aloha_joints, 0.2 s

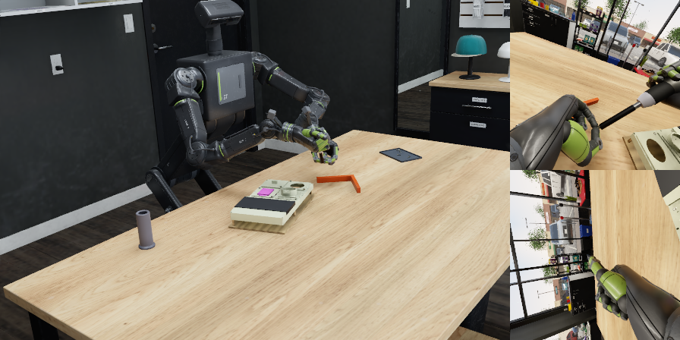R joints 38 22 -21 87 19 -32 147, 711 -187 233, 73 60 33, 65 -44 -61, 0, tips 64 95 80, 22 32 66, 5 28 63, -11 27 62, -28 39 71. L joints 62 14 -79 84 14 -49 129, 605 -101 71, 28 -76 -58, -92 -38 6, 0, tips 18 -38 106, 19 -51 108, 7 -44 67, -10 -41 60, -22 -41 55. Torso joints 337. Base. Camera 1712 -1724 731, -62 71 -32, 76 64 -6
[1.077, 0.253, -1.382, 1.466, 0.238, -0.851, 2.256, 0.00, 0.018, -0.038, 0.106, 0.019, -0.051, 0.108, 0.007, -0.044, 0.067, -0.010, -0.041, 0.060, -0.022, -0.041, 0.055, 0.662, 0.380, -0.362, 1.524, 0.327, -0.566, 2.564, 0.00, 0.064, 0.095, 0.080, 0.022, 0.032, 0.066, 0.005, 0.028, 0.063, -0.011, 0.027, 0.062, -0.028, 0.039, 0.071, 0.337, 0.000, 0.000, 0.000]

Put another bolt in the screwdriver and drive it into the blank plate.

[1.077, 0.251, -1.381, 1.465, 0.238, -0.852, 2.256, 0.00, 0.018, -0.040, 0.106, 0.020, -0.049, 0.106, 0.006, -0.044, 0.067, -0.010, -0.041, 0.060, -0.021, -0.040, 0.055, 0.664, 0.381, -0.363, 1.526, 0.329, -0.574, 2.565, 0.00, 0.064, 0.096, 0.080, 0.022, 0.035, 0.062, 0.005, 0.033, 0.058, -0.012, 0.030, 0.057, -0.028, 0.040, 0.070, 0.337, 0.000, 0.000, 0.000]
